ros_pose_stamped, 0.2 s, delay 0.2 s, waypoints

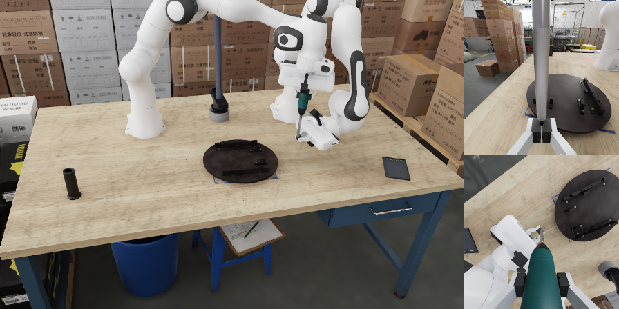R 465 206 322, 1 -1 -100, -50 -87 0, 36. L 463 216 136, 14 -98 -14, -99 -14 0, 2. Camera 1710 -426 961, -80 23 -56, 26 97 4
right_pose: {position: {x: 0.4650, y: 0.2064, z: 0.3222}, orientation: {x: 0.967, y: -0.256, z: 0.007, w: 0.004}}
right_gripper: {position: 0.0358}
left_pose: {position: {x: 0.4630, y: 0.2162, z: 0.1361}, orientation: {x: 0.569, y: -0.495, z: 0.495, w: 0.432}}
left_gripper: {position: 0.0017}

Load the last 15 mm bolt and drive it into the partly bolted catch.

right_pose: {position: {x: 0.4651, y: 0.2064, z: 0.3213}, orientation: {x: 0.967, y: -0.256, z: 0.007, w: 0.004}}
right_gripper: {position: 0.0266}
left_pose: {position: {x: 0.4632, y: 0.2163, z: 0.1364}, orientation: {x: 0.568, y: -0.497, z: 0.495, w: 0.430}}
left_gripper: {position: 0.0119}
